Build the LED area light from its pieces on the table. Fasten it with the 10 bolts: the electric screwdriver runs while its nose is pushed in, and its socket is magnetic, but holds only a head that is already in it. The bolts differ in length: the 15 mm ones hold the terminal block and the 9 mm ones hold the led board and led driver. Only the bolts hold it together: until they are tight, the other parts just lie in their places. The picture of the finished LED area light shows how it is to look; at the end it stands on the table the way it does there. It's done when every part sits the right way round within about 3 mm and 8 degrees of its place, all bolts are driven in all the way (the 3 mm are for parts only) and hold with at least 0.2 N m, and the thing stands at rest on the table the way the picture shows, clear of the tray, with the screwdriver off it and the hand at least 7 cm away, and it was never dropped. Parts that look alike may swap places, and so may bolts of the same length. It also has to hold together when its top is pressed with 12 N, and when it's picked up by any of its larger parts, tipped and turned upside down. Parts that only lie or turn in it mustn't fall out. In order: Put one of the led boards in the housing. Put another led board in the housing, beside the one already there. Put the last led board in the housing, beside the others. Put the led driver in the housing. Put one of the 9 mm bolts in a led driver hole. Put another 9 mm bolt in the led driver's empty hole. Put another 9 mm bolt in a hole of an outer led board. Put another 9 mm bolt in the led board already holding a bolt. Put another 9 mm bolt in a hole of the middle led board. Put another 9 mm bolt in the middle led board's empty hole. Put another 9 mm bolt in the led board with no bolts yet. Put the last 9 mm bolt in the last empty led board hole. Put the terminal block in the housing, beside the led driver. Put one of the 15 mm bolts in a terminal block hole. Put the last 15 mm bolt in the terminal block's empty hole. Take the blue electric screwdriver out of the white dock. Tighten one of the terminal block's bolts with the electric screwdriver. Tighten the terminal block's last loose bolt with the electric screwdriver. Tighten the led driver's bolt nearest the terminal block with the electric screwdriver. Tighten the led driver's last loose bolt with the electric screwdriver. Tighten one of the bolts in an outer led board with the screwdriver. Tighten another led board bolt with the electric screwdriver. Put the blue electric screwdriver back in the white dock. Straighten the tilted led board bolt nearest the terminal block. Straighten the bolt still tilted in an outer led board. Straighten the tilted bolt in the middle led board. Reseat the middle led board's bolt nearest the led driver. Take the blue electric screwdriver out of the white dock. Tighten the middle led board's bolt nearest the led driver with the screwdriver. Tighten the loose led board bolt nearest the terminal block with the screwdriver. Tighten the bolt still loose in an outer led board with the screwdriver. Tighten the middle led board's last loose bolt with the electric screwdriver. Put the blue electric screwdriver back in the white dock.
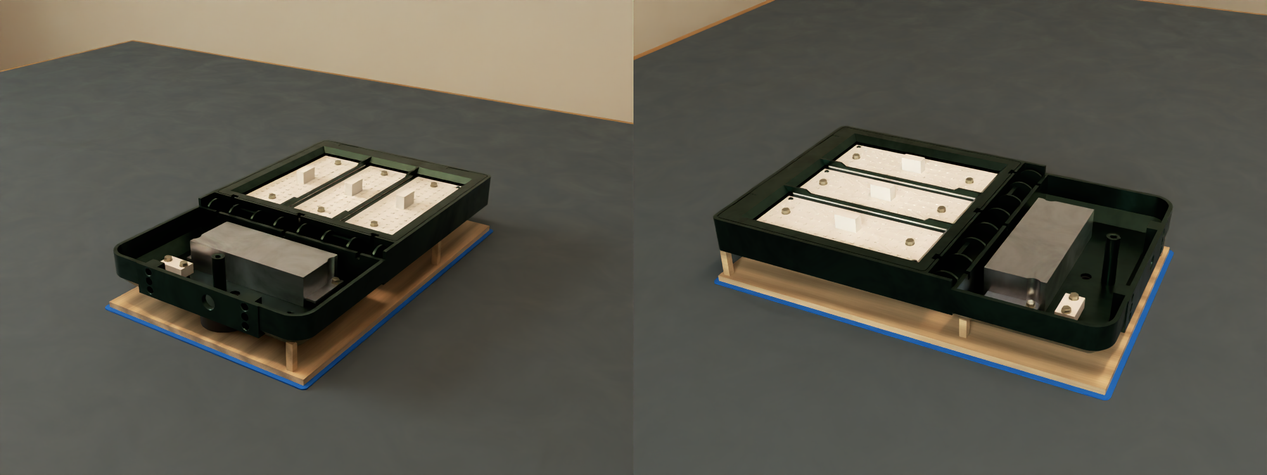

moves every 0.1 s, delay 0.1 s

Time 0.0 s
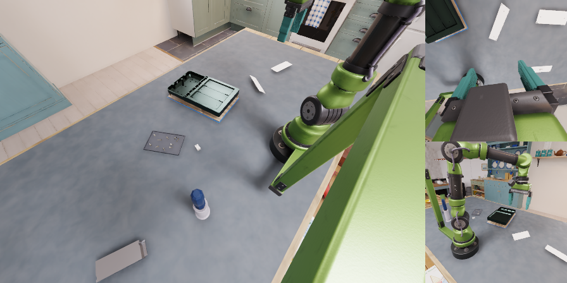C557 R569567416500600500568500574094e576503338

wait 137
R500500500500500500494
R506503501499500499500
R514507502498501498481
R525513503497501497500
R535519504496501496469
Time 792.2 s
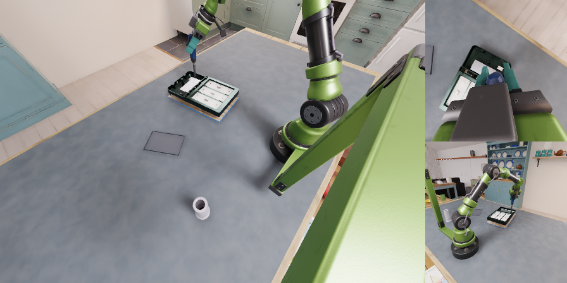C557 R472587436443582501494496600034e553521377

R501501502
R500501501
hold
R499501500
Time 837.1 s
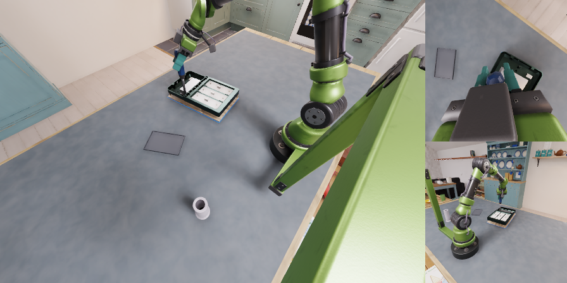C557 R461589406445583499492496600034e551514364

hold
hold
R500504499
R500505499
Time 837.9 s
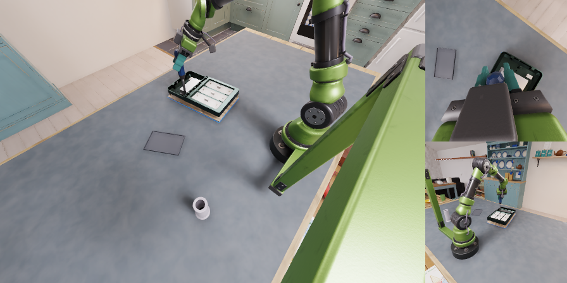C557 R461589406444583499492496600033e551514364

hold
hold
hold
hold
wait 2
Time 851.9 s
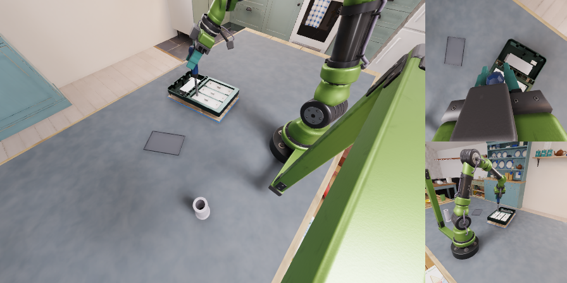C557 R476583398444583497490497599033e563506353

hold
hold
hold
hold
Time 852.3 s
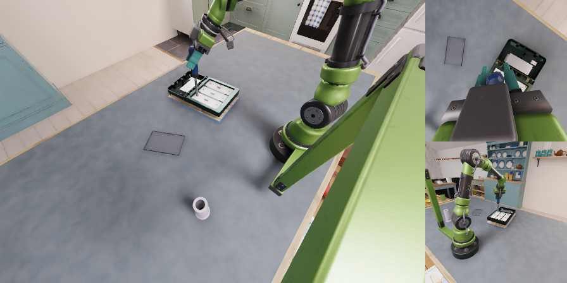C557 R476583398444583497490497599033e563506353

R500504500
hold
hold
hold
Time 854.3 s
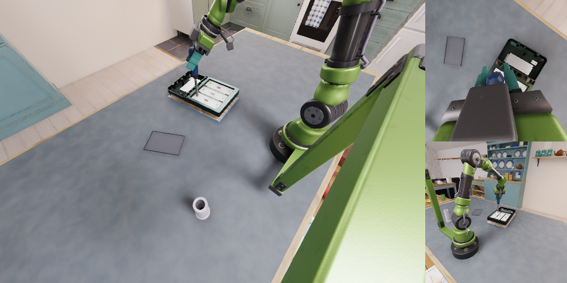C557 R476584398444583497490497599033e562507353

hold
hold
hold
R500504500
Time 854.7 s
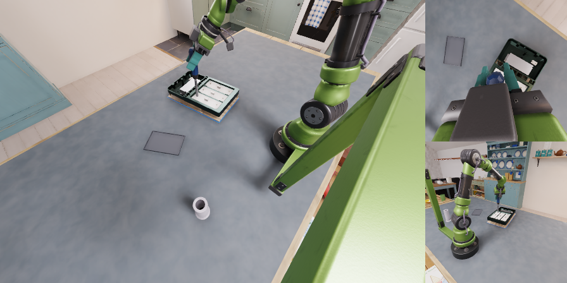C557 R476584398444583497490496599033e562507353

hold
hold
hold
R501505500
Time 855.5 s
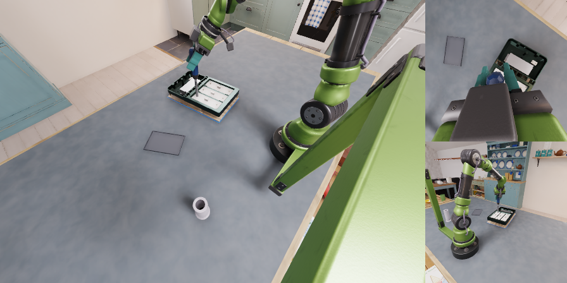C557 R476584398444583497490497599033e562507353

hold
hold
hold
hold
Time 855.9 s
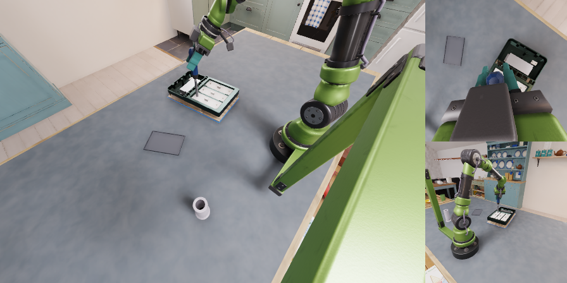C557 R476584398444583497489496599032e562507353

hold
hold
hold
hold
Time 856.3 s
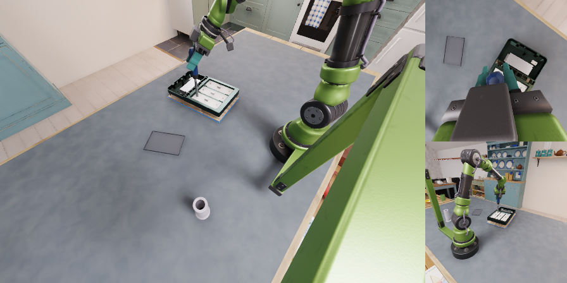C557 R476584398444583497490496599032e562507353

hold
hold
hold
hold
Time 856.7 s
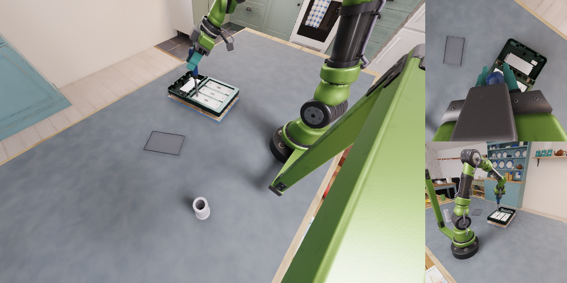C557 R476584398444583497490496599032e562507353

R500501500
R501495500
R502488501
R504482506
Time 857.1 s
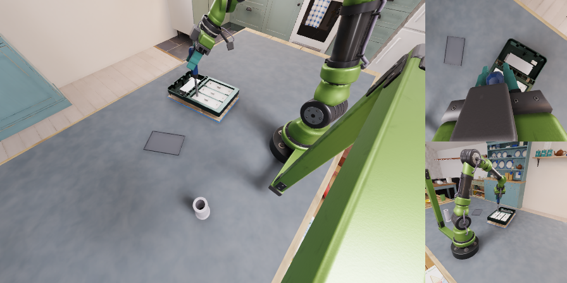C557 R476583398444583497490497599031e562506353

R507481512500499499500
R512486521500498500500
R515493525
R512500520500499500500
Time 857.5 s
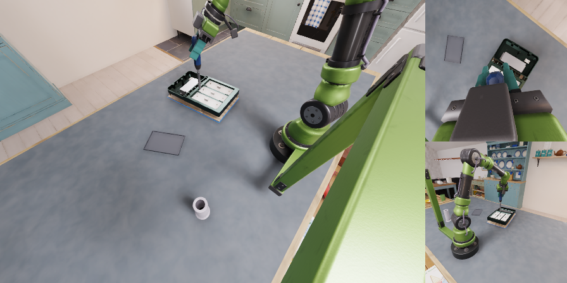C557 R480577405445583496488497599031e564506353

R507503511
R503503505
hold
hold
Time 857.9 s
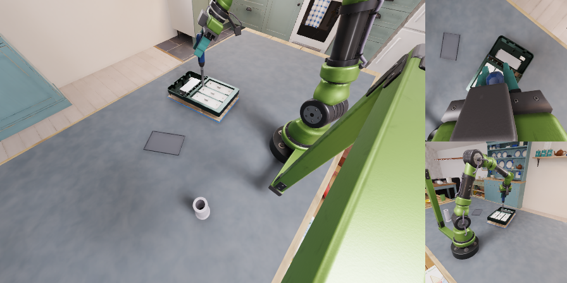C557 R483578409445583496487497599031e564507356

R500499500
hold
hold
hold
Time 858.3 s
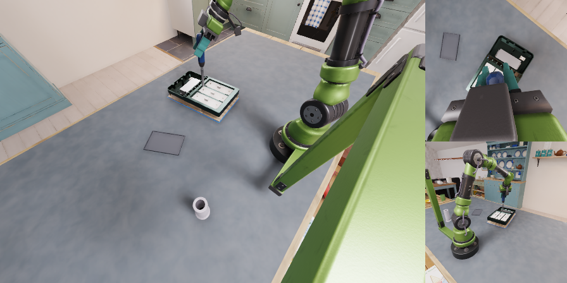C557 R483578409445583496488497599031e564507356

hold
hold
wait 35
R500500500
R500504500
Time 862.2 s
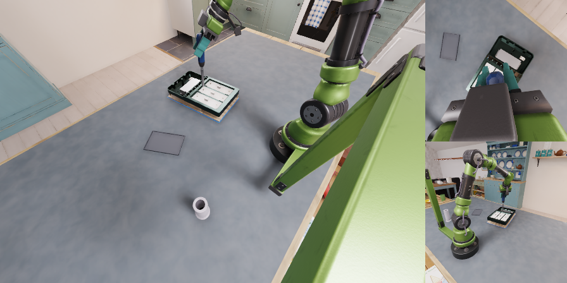C557 R483578409445583496488497599031e564507356

R500507500
R501508500
R501506499
R501505499
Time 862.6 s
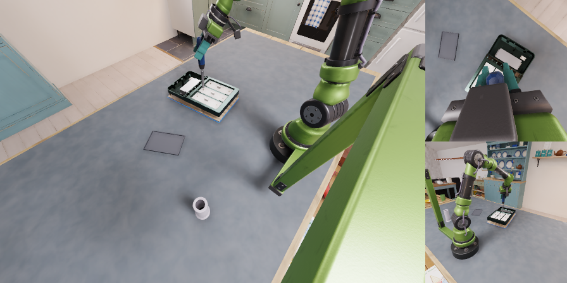C557 R483581409445583496487497599031e563507357

R500503500
R500502500
R501501501500500501500
R502501501
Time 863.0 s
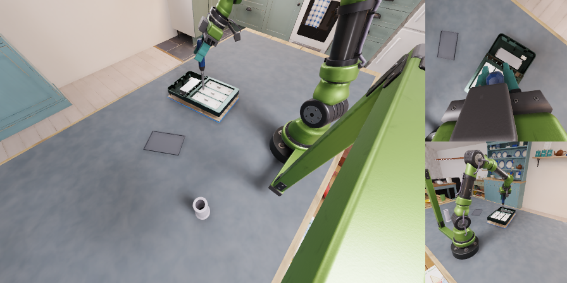C557 R483582409445583496487497599031e563507357

hold
hold
hold
hold
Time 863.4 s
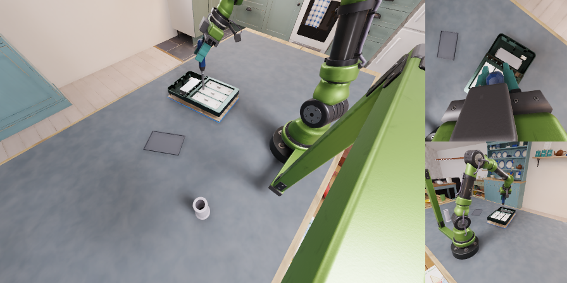C557 R483582409444583496488497599031e564507357

R500500500
hold
R501500500
hold
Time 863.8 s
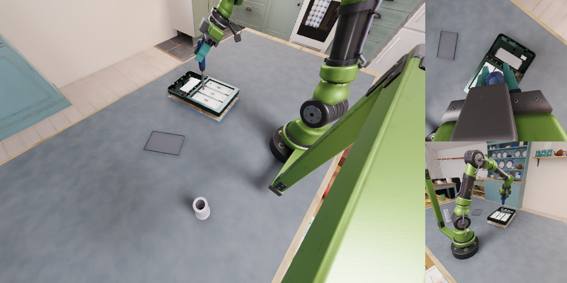C557 R483582409444583496488497599031e564507357

R501500501
hold
R500501501
hold
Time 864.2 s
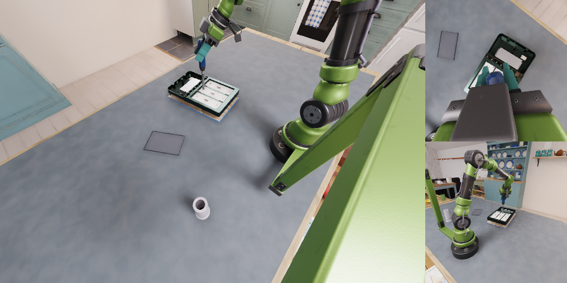C557 R483582409444583496487497599031e564507357

R500501499
R501501499
hold
hold
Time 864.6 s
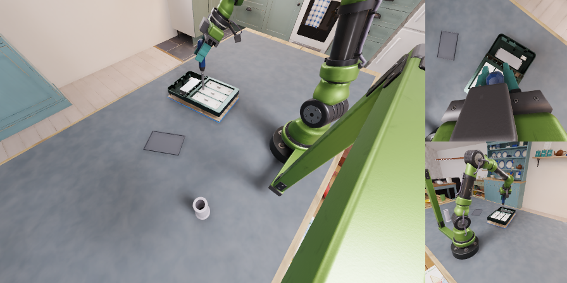C557 R483582409443582496488497599031e564507357

hold
R500502500
hold
hold
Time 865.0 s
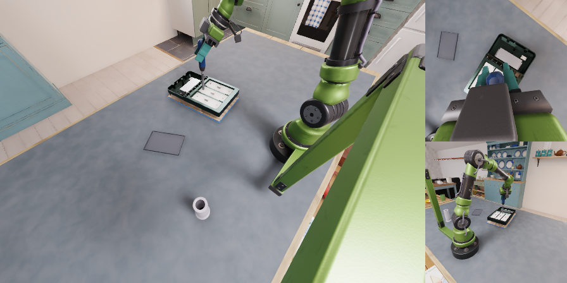C557 R483582409444582496488497599031e564507357

hold
R500502500
R500503500
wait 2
R501503500
hold
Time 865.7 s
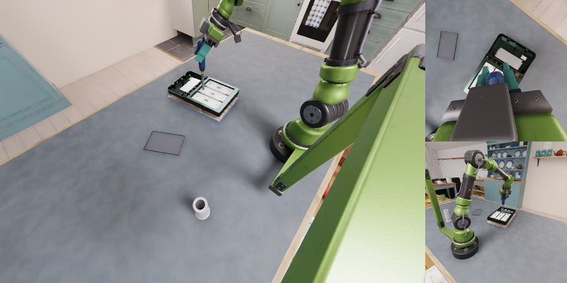C557 R483583409444583496488497599031e564507357

hold
hold
hold
R500503500
hold
R500504500
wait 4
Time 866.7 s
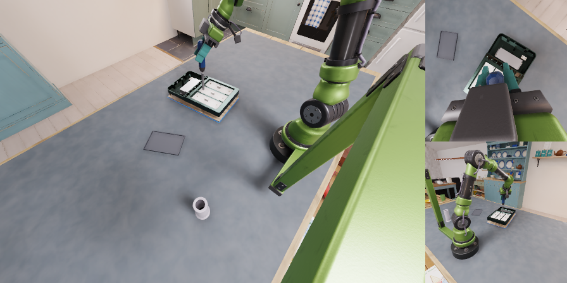C557 R483583409444582496488497599031e564508357

hold
R500504500
hold
R500504501
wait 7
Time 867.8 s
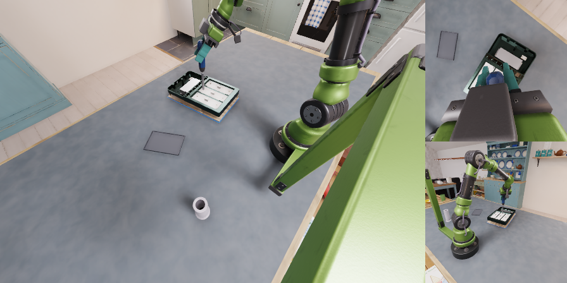C557 R483583410444583495488497599031e563508358

hold
hold
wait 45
R501503500
R501502500
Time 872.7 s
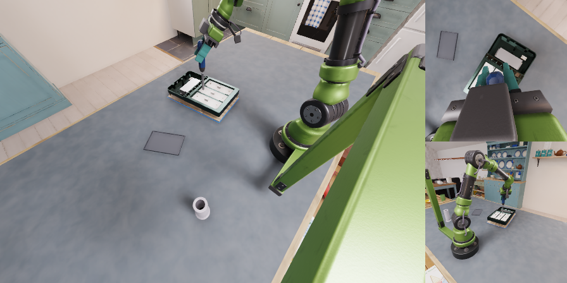C557 R483583410444583495488497599031e563508358

R501501500
hold
R501501500
hold
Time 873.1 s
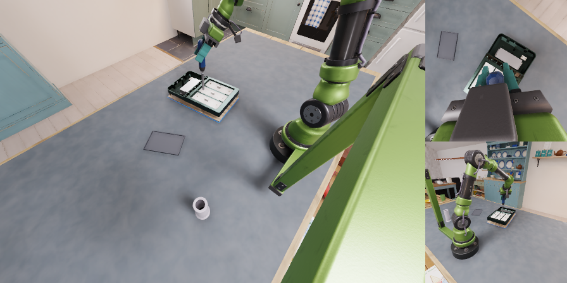C557 R483583409443582496488497599031e564507357

R501501500
R502501500
hold
R502501500
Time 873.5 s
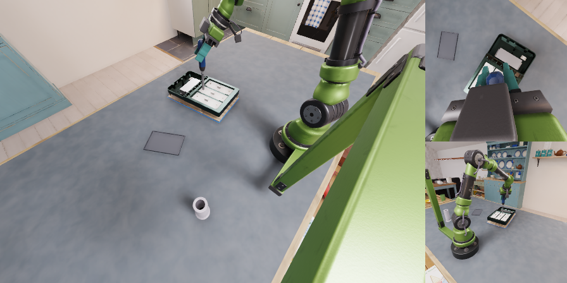C557 R484582409443582496488497599031e564507357

R502501500
hold
hold
R501502500
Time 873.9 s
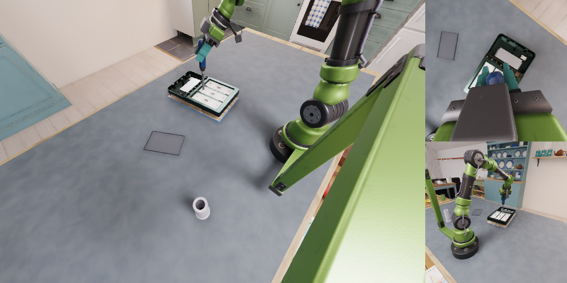C557 R484582409443582496488497599031e564507357

hold
hold
hold
hold
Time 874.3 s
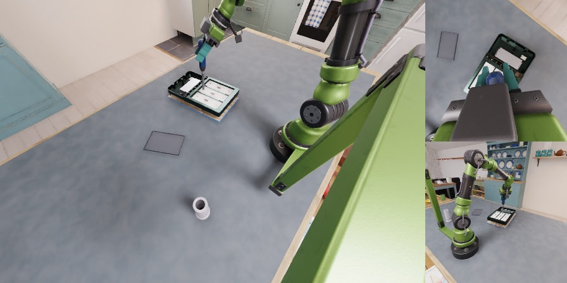C557 R484582409443582496488497599031e564507357

hold
hold
hold
hold
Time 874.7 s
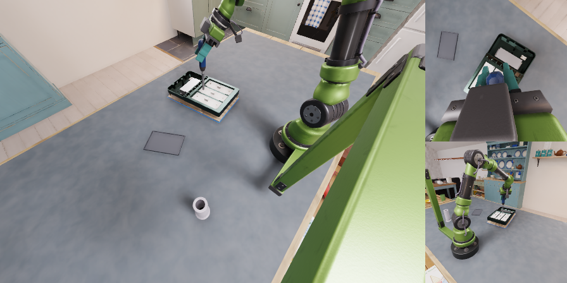C557 R484582409443582496488497599031e564507357

hold
hold
hold
hold
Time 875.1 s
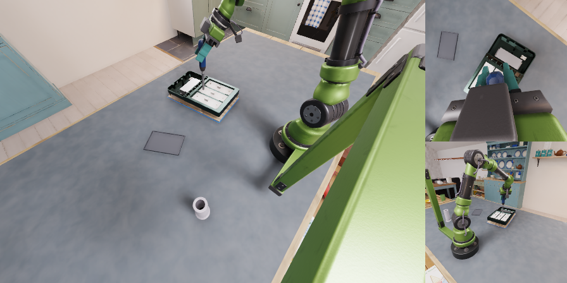C557 R484582409443582496488497599031e564507357

hold
hold
hold
hold
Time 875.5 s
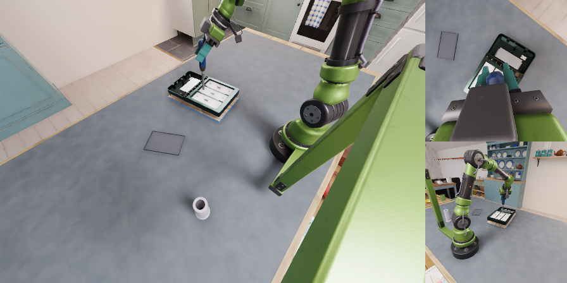C557 R484582409443582496488497599031e564507357

hold
hold
hold
hold
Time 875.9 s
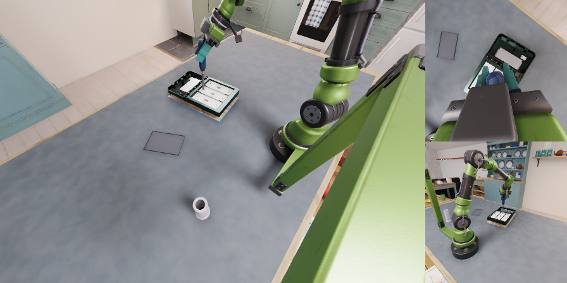C557 R484582409443582496488497599031e564507357

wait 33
R501501500
hold
R501500500
hold
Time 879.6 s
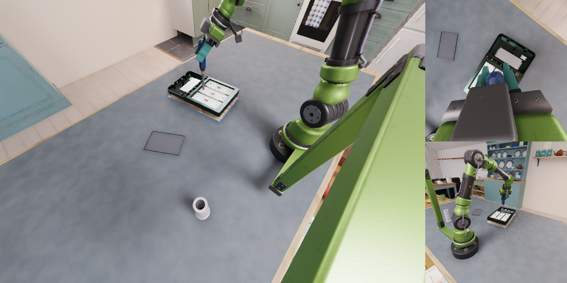C557 R484582409443582496488497599031e564507357

hold
R500500500
hold
R499501499
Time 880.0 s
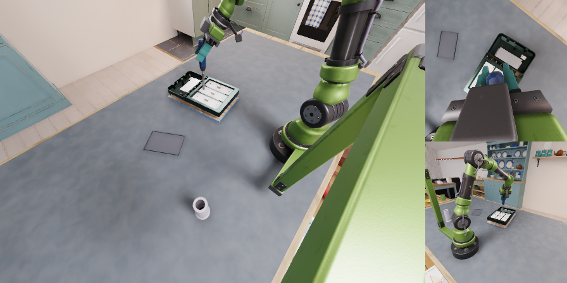C557 R484582409444583496488497599031e564507357

R499501499500500499500
hold
hold
R500501500
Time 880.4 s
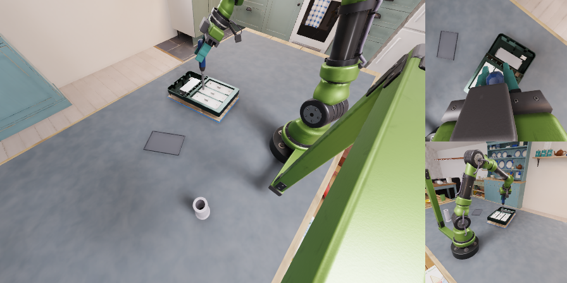C557 R484582409444583496487496599031e564507357

hold
R500501501
hold
hold
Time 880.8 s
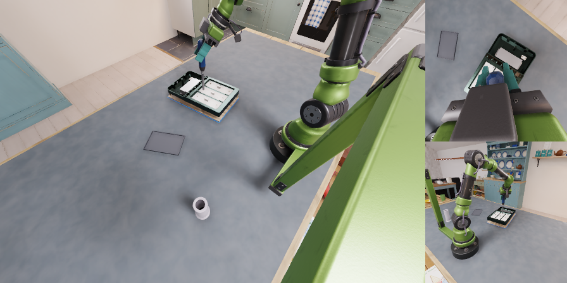C557 R483582409444583496487497599031e564507357

hold
hold
hold
R500502500
hold
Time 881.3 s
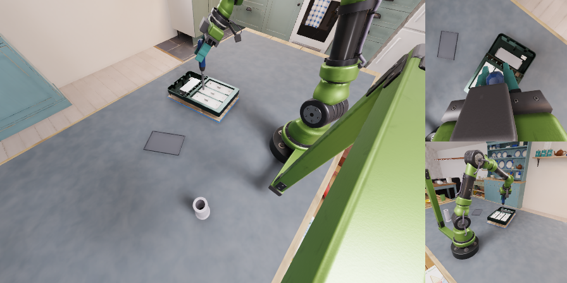C557 R483582409444583495488497599031e564507357

hold
hold
hold
hold
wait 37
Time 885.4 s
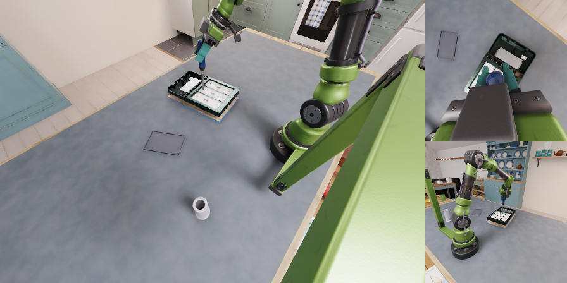C557 R483582409444583496488497599031e564507357

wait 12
R501502500
R502503500
hold
R501504500
hold
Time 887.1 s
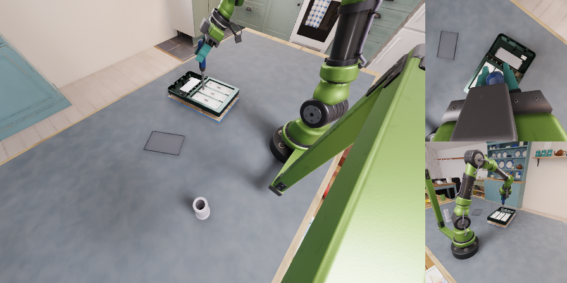C557 R484583409443582496488497599031e564507357

R500503500
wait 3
R501503500
hold
R502503500
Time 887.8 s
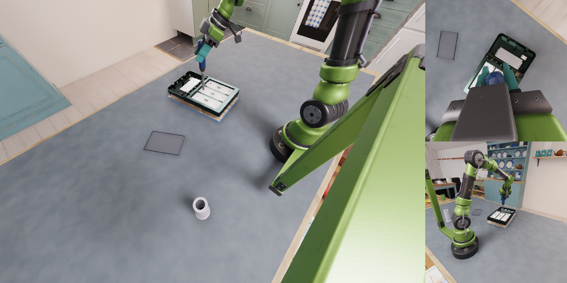C557 R484583409444582496488497599031e564507357

R501503501
hold
R500503502
hold
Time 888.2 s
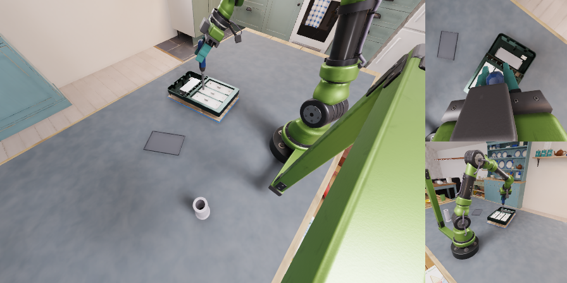C557 R484583409444582495488497599031e564507357

R501503500
R501503499
hold
R500504500
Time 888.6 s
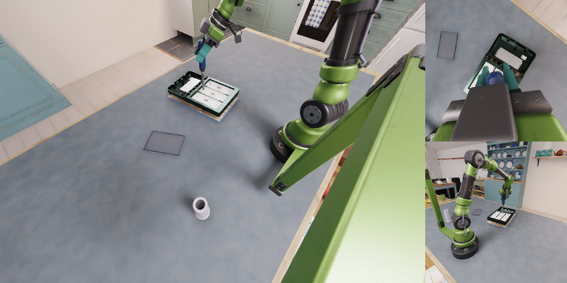C557 R484583409444582496488497599031e564507357

R501504501
hold
hold
R501504501
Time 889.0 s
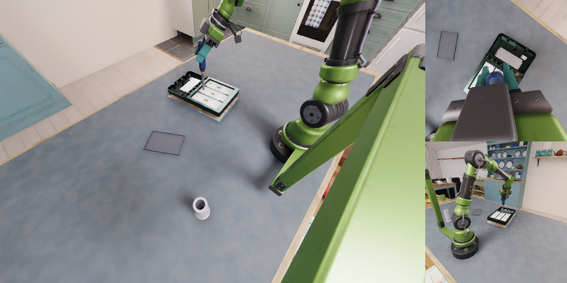C557 R484583410443582495488497599031e564508357

hold
R500504501
R500503500
R501503500
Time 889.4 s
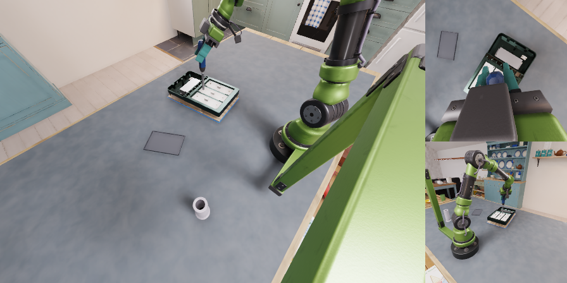C557 R484583410444583495488497599031e564508358

hold
R502504500
hold
hold
